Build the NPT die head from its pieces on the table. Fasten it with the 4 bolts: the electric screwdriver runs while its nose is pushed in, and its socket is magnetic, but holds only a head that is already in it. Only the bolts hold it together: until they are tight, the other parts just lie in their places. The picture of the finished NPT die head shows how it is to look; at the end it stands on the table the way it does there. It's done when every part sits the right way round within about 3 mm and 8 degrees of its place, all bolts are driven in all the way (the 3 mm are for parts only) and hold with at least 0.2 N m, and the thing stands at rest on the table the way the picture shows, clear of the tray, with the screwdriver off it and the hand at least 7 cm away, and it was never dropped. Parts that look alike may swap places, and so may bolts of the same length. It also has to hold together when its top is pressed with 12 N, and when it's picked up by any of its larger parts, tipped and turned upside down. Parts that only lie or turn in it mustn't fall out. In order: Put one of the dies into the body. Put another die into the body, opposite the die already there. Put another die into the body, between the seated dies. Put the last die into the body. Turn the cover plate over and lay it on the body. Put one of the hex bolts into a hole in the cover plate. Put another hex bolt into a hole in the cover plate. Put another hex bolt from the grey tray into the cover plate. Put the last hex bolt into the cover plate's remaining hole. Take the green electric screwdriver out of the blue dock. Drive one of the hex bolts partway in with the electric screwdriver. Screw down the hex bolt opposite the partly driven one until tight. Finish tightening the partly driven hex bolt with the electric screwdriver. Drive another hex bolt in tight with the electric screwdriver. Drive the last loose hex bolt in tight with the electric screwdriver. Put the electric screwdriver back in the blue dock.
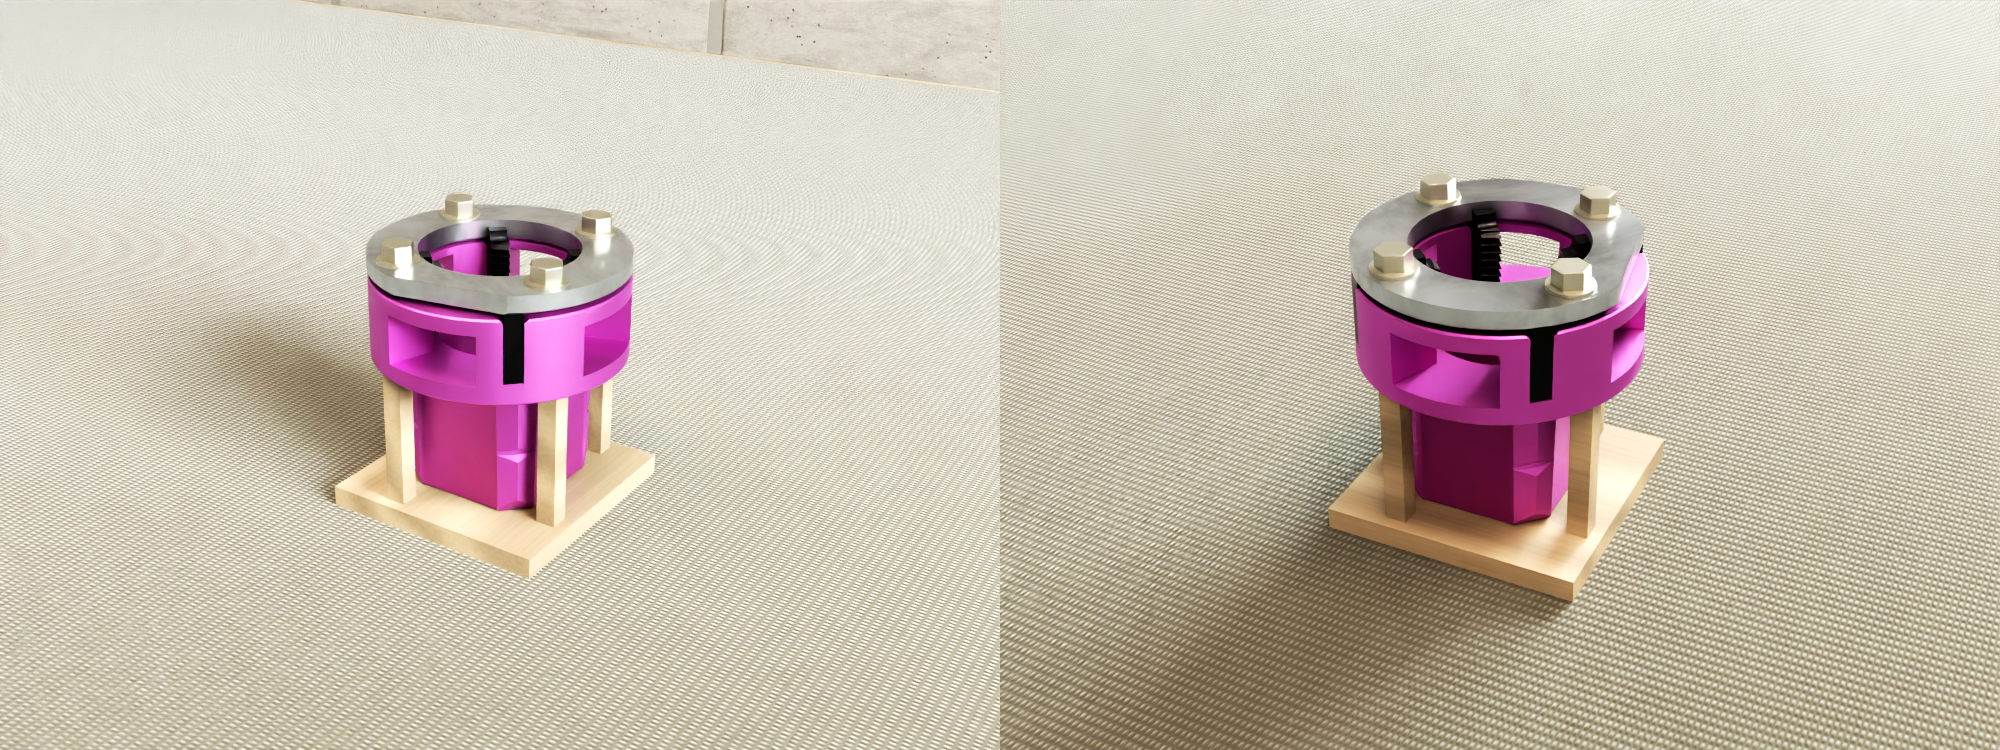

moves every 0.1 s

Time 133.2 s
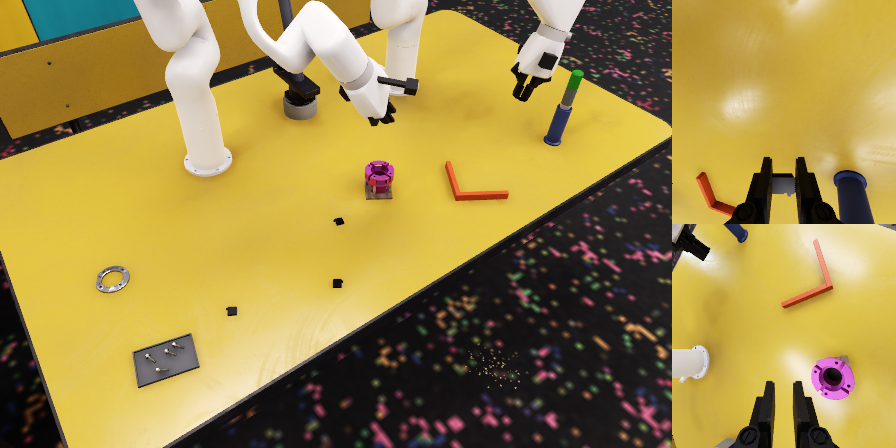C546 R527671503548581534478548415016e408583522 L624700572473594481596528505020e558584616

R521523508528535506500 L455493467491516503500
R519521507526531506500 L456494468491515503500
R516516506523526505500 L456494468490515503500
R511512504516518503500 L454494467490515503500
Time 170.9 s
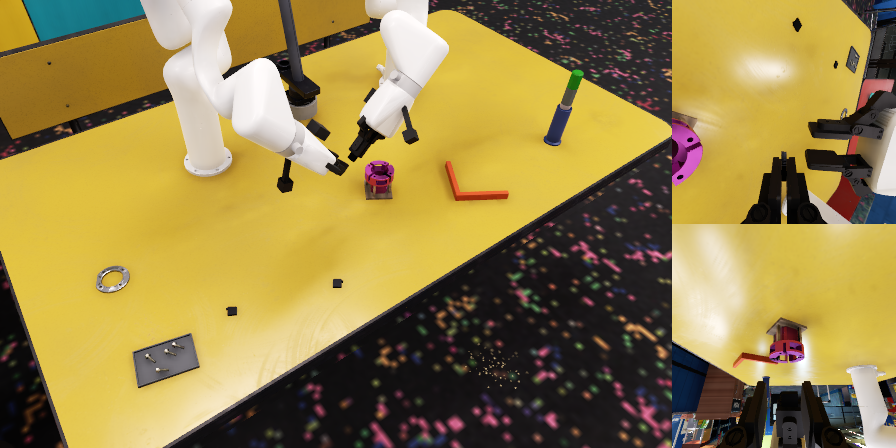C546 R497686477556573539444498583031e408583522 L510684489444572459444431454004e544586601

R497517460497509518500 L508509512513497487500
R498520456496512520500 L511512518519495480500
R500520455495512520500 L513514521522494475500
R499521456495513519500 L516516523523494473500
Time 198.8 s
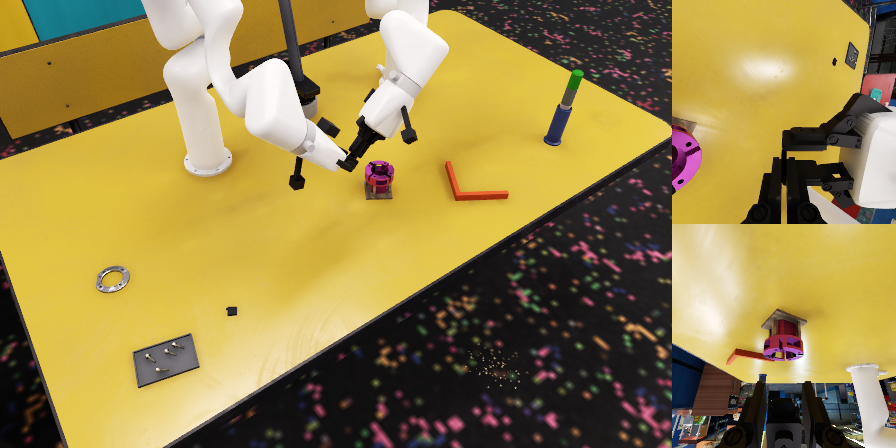C546 R503688484558571541442500581031e410583521 L510684488443571459442430458004e544586600

hold
R499499500
R497498498
R492497494
R485494488499499500500
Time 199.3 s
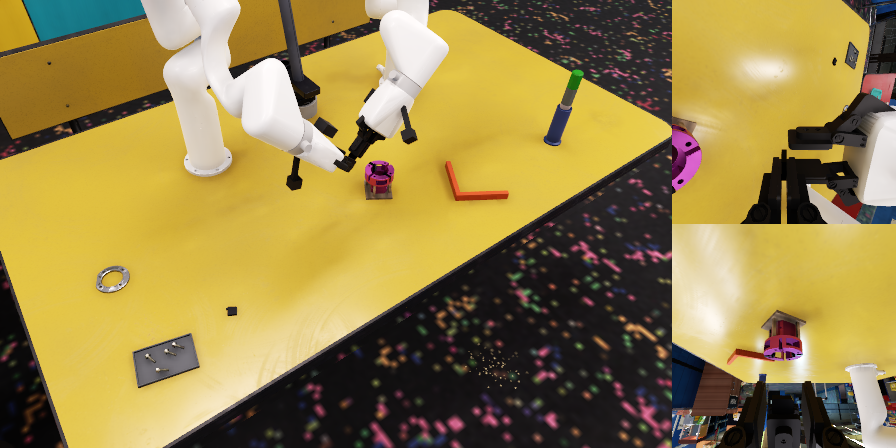C546 R502687483557571541442500581031e409583522 L510684488443571459442430458004e544586600

R480493483496496499500
R480497478491491498500 L501501500499502498500
R479505474484483497500 L502502501498506494500
R477510467477475496500 L504505503497512487500
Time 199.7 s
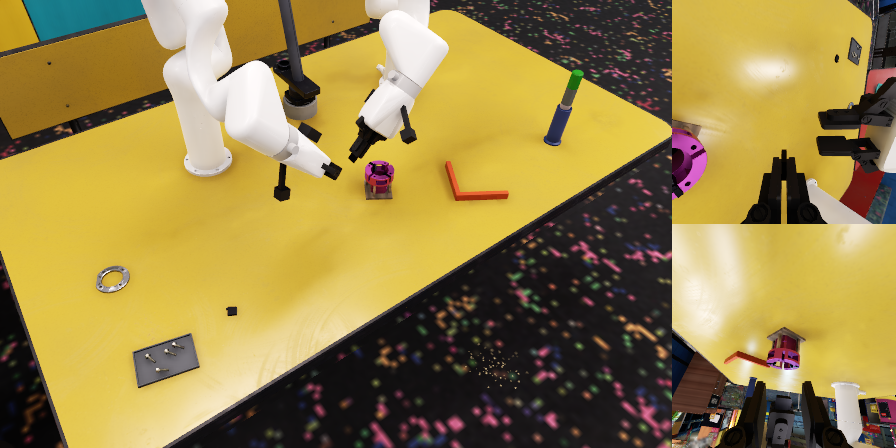C546 R494686474555574539432512572031e407583522 L510684488444573460438431462004e544586600

R474513462473469496500 L506506504496519480500
R472514458471465496500 L508508505495527473500
R470516457472463496500 L510509505495533470500
R471516456473462497500 L510510506498536470500
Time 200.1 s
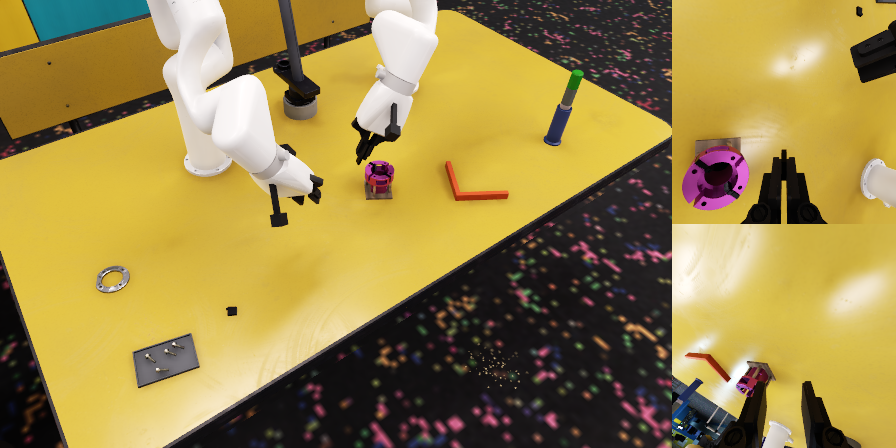C546 R483692458543585531410537525031e412583518 L513687490460587471411456492004e543586599

R471516455474459499500 L511511507501538471500
R471514456475459500500 L510510507503539473500
R470514457477458501500 L511511506505539476500
R470514457479458502500 L510513505507535480500
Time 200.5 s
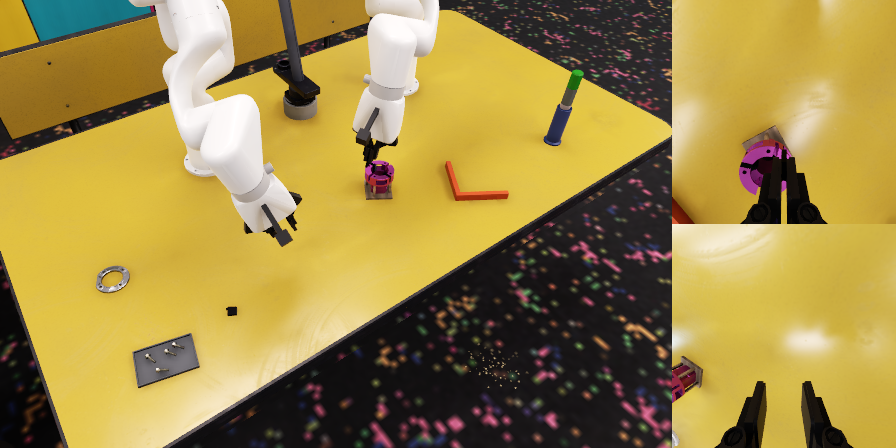C546 R469698438527594520419534452031e419584511 L518692493487599492413493548004e542588595

R471514455481456504500 L508515504507529484500
R472514455483456505500 L504516504505519490500
R472515455484455505500 L502515502503510495500e501505489
R472517458486456506500e520511479 L500510501
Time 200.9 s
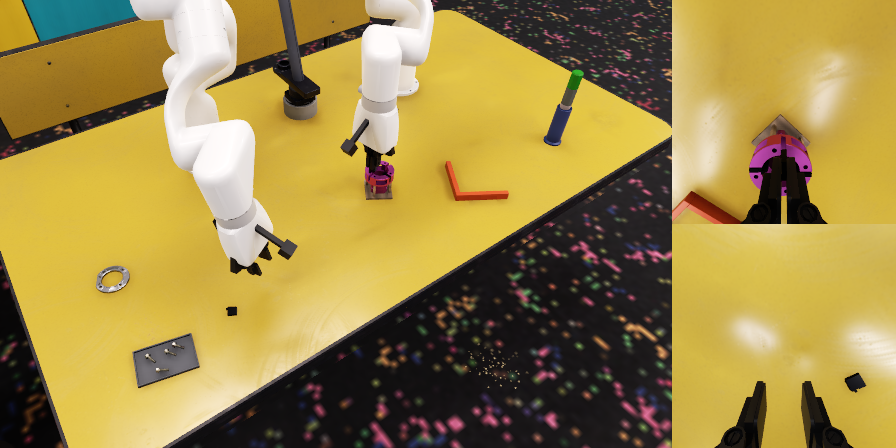C546 R457704419512599509464513408031e427588503 L520698495499600500426499567004e541590589

R473519459488458507500
R479523466491464507500 L499500500
R484526474493473506500 L500500500
R491526486496484504500
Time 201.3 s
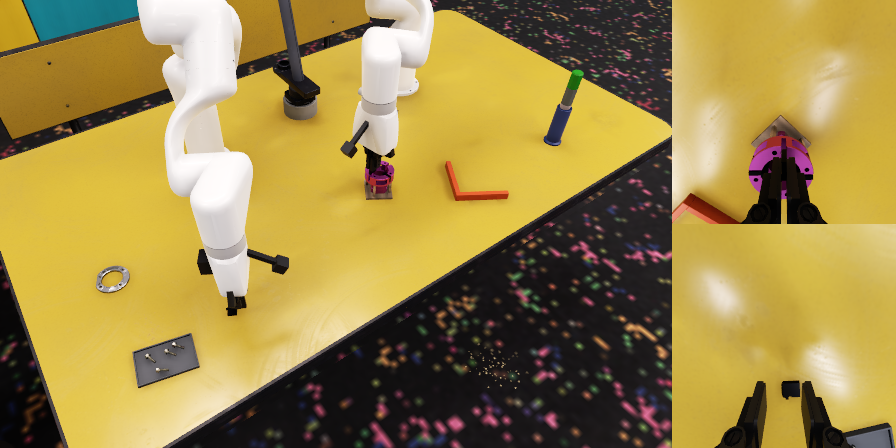C546 R449714407501600501509501400031e434594493 L520699495499600500426499567004e541591588

R496520493498493502500
R499513498
R501508500499499500500
hold
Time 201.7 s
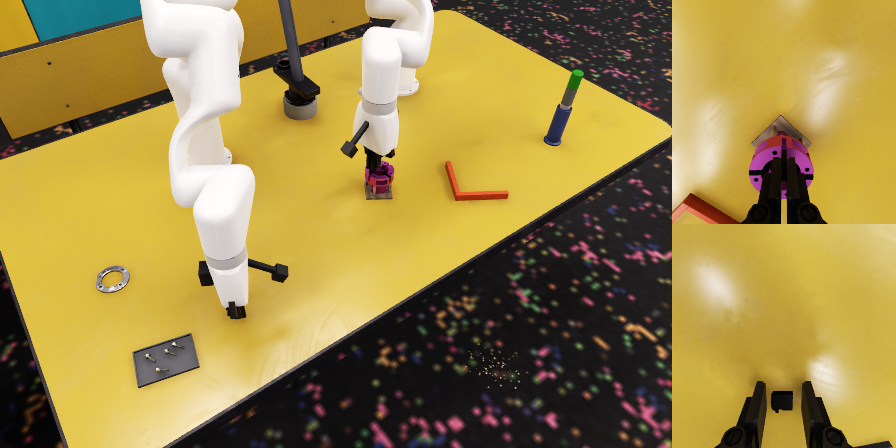C546 R449719405500600500512500401031e437596490 L520699495499600500426499567004e541591588

hold
hold
hold
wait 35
R500501501500501500500 L500500500499500499500
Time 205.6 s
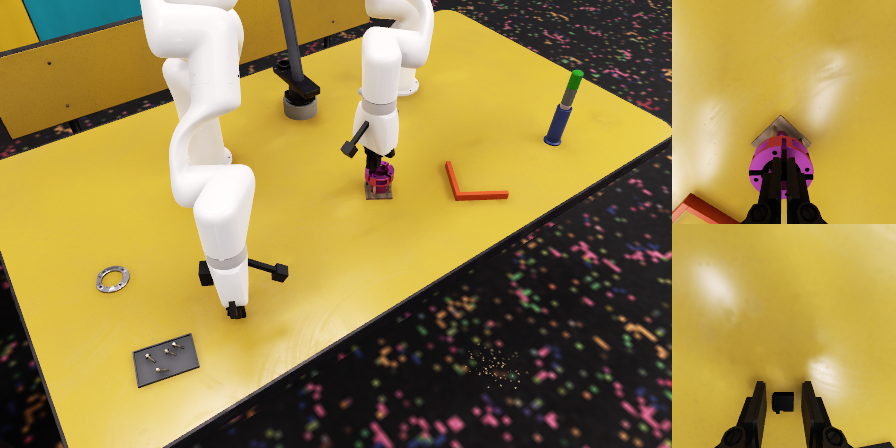C546 R449719406500600500512500401031e437596490 L520699495499600500426499567004e541591588

R500503501501501500500 L499501500499499498500
R499505501 L499502500
R499505500 L500504500
R500503500 L501504500
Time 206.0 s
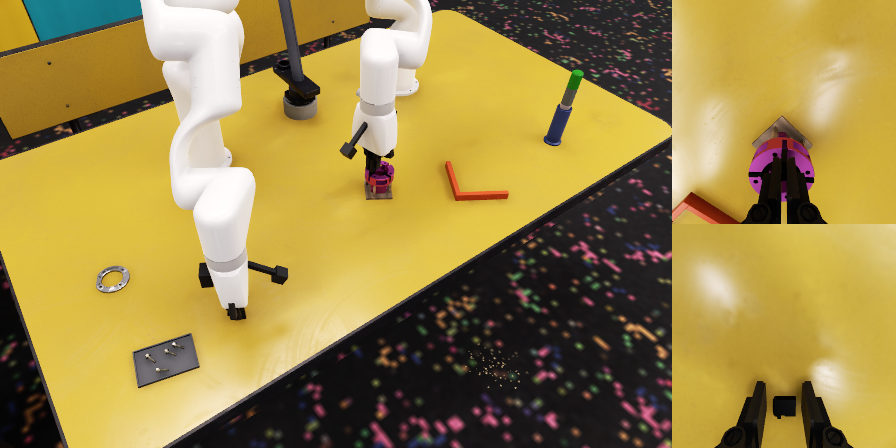C546 R448720406500600500511500401031e437597489 L520700494501600499425501567004e541591588

L500504500
L500504500
R500500500 L500505500
L500505500
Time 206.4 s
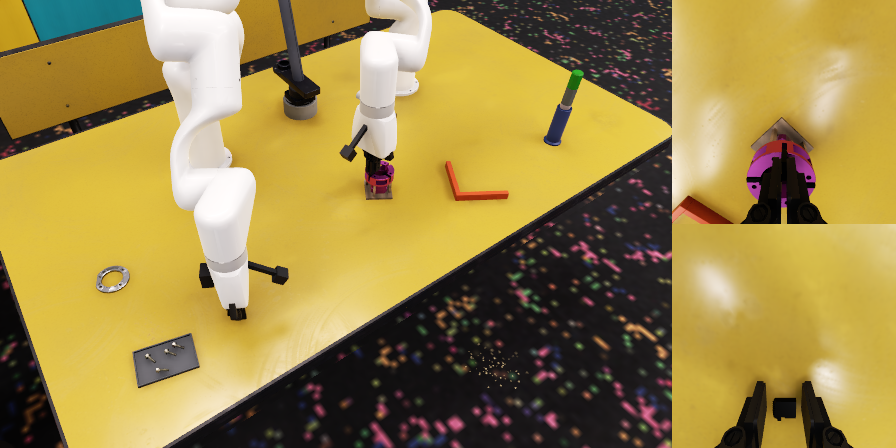C546 R449721406500600500512500401031e437597489 L520702494500600499425501567004e541591587

L500505500
L500504500
L500504501
L500503500
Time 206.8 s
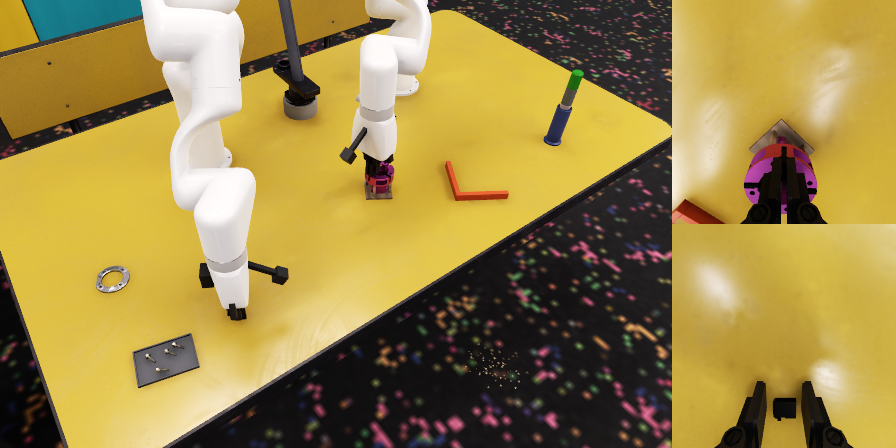C546 R448721406500600500512500401031e437597489 L520703495500600499425501567004e541592586

L500503500
L500503500
L500502500
L500502500
L500503500
L500504500
hold
L500500500
hold
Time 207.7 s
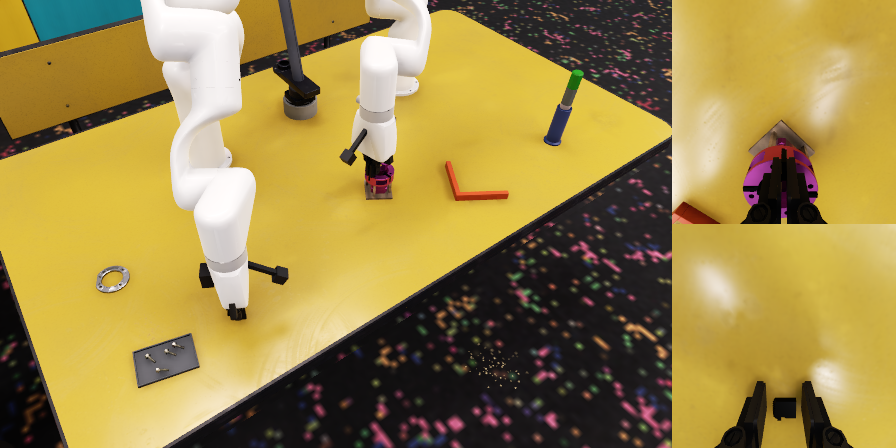C546 R448721406500600500512500401031e437597489 L520704495500600499425501567004e541592585

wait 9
L500500500500500500514
L500500500500500500504
hold
hold
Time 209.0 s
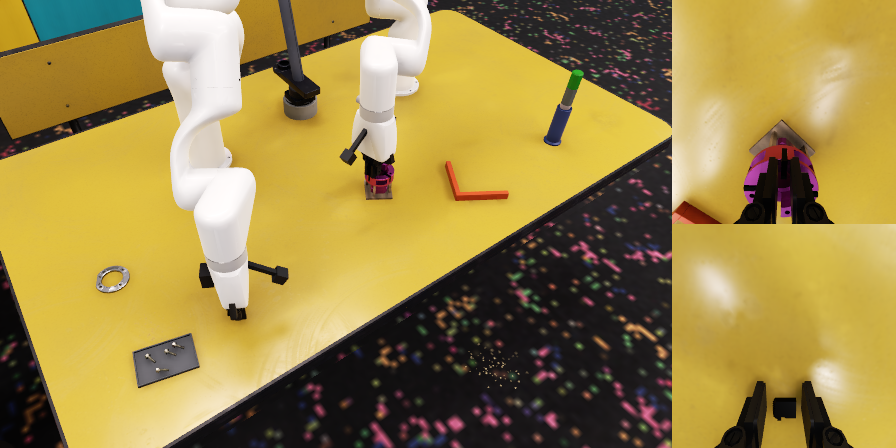C546 R448721406500600500512500401031e437597489 L520704494501600499425501567011e541592586

hold
hold
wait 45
R500500500500500500469
hold
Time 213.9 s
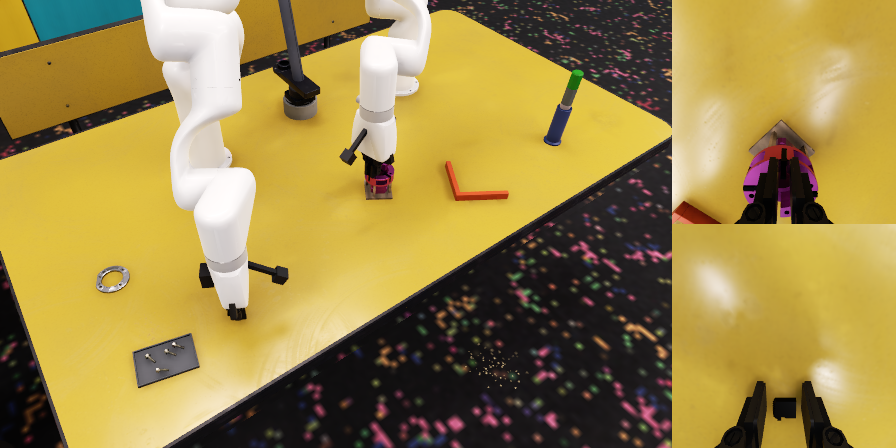C546 R448721406500600500512500401030e437597489 L520704495500600499425501567010e541592586

hold
hold
hold
hold
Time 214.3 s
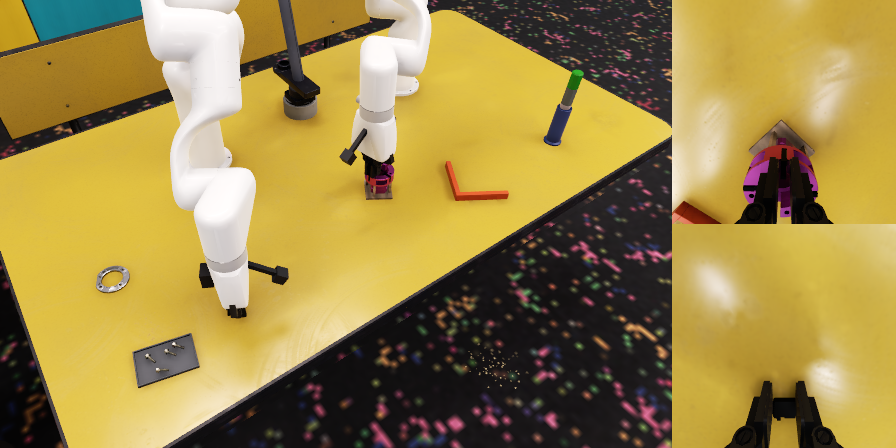C546 R449721406500600500512500401020e437597489 L520704495500600499425501567010e541592586

hold
R500498500 L500498500
R500495500 L500495500500500500506
R500487500 L500488499
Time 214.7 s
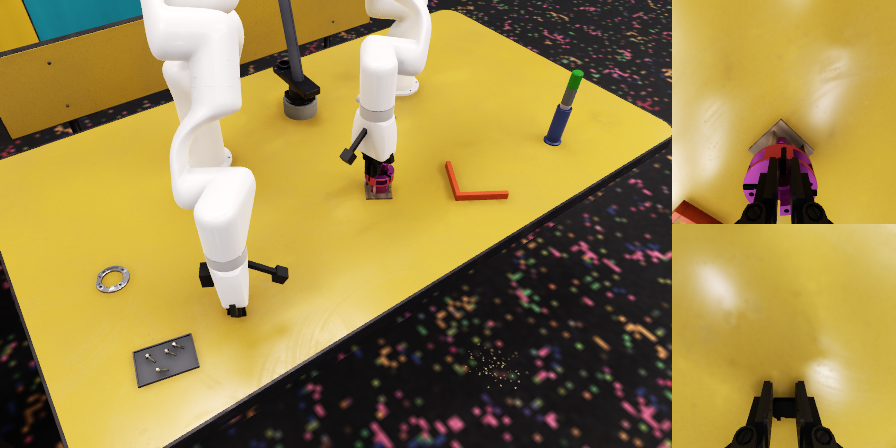C546 R449720406500600500511500401020e437597489 L520703495500600499425501567010e541592586

R499479501 L500481499500499501500
R502474503501504499500 L499479499498494503500
R506476509502509498500 L498483499496488506500
R514480518504517496500 L496486498495479511500
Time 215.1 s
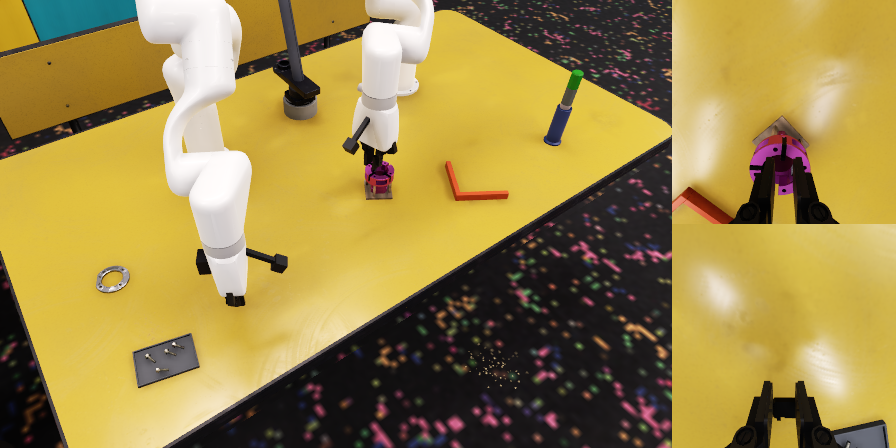C546 R449711408502600501506501400019e433593494 L519696494497600496420500560016e542589590

R520485528506527495500 L495486497494471516500
R526489536509535494500 L494485496494465521500
R529489540511538493500 L493484496496464523500
R530488541513540493500 L494484496498464526500
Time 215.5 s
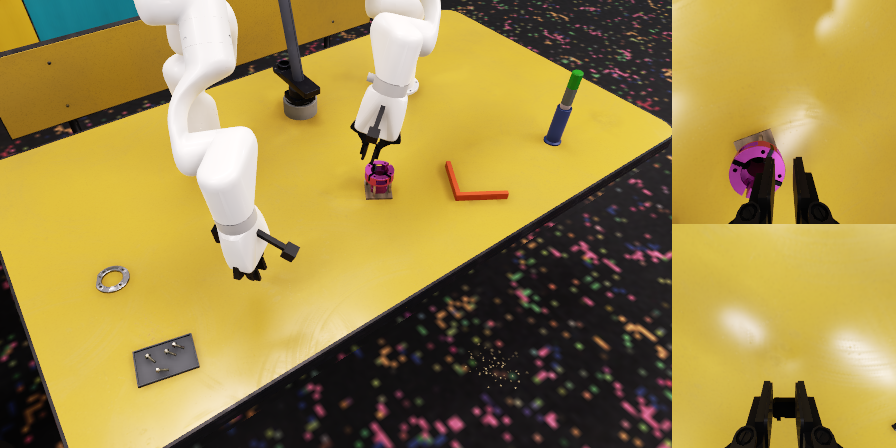C546 R457706419510599508469510405019e429588502 L517691493478596485405483526016e544587597

R530489543514541494500 L494483496500464527500
R531489543516541496500 L494485497502466528500
R530488543518541497500 L493484496504469529500
R532487542519539498500 L495486496504474526500
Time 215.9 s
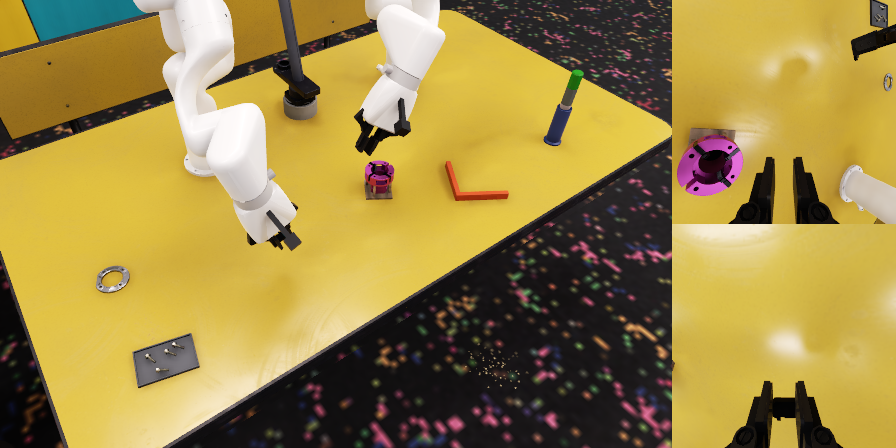C546 R471701438526595519421532448019e422585510 L514683491453582467420445476016e544585603

R531487543520539499500 L496488497504480521500
R530488543521537500500 L496493499503489514500
R528487541523537500500 L499497499502494508500
R530487543525536501500
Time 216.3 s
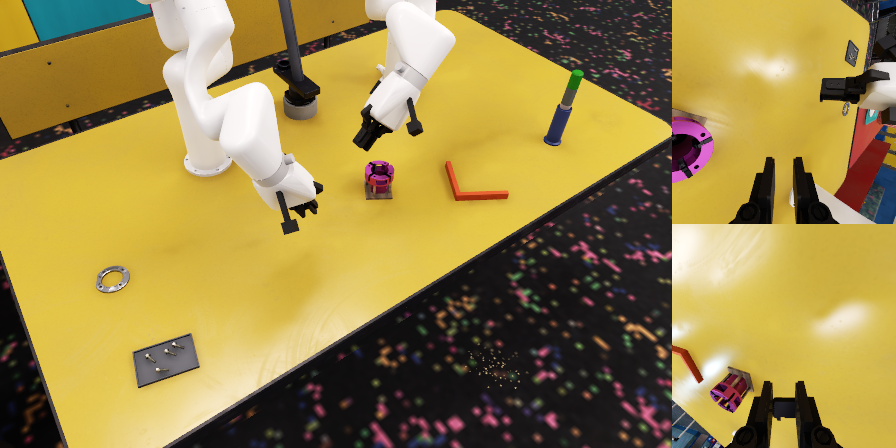C546 R484696456539587528408539507019e416583516 L513680490443572460441431458016e545585604

R530487542525536502500
R531487542526534504500
R530488542528533504500
R526489537526528504500
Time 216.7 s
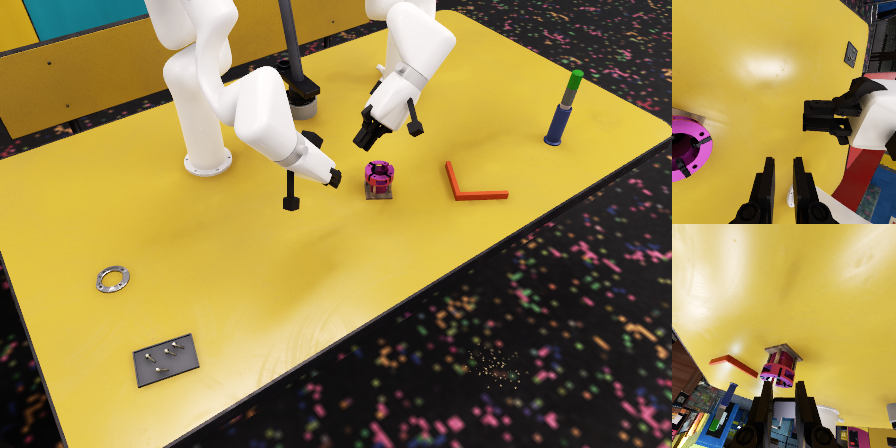C546 R496690473551578537424521561019e411583520 L513680490443572460442430458016e545585604

R522491532522523504500
R516493522516517503500
R509496512509510502500
R503499505504504500500
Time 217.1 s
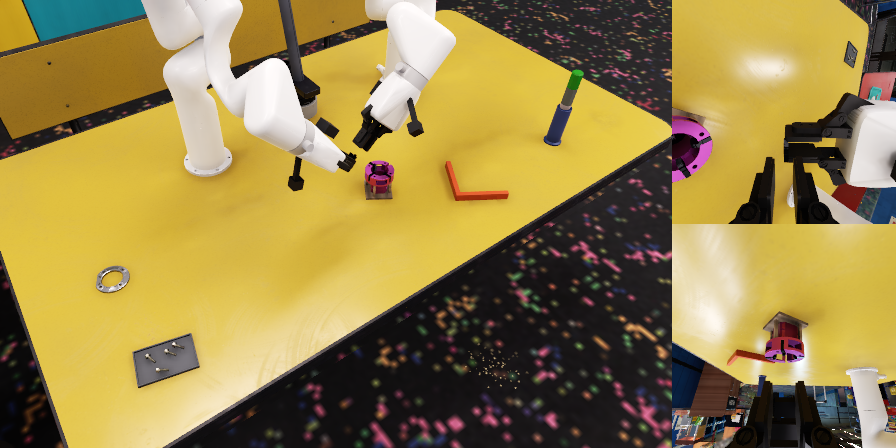C546 R503688483557571540442501581019e409583522 L513680490443572460442430458016e545585604

hold
R500500500
hold
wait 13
L499500500
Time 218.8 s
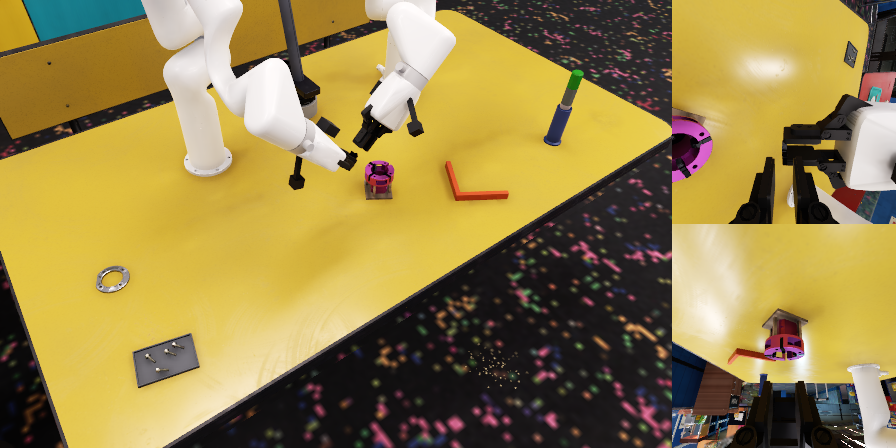C546 R503687484558571541442500582019e409583522 L513680490443572460442430458016e545585604

L498501499500499500500
L496503498499498500500
L495506497499497500500
L494507496
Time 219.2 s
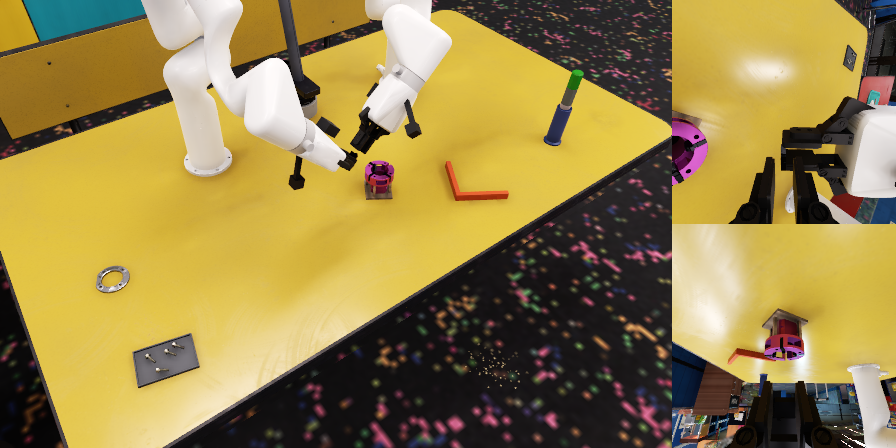C546 R503687484558571541442500582019e409583522 L511682489444571458443430457016e545585603

L494507496
L496504496
L497504498500500500484
hold
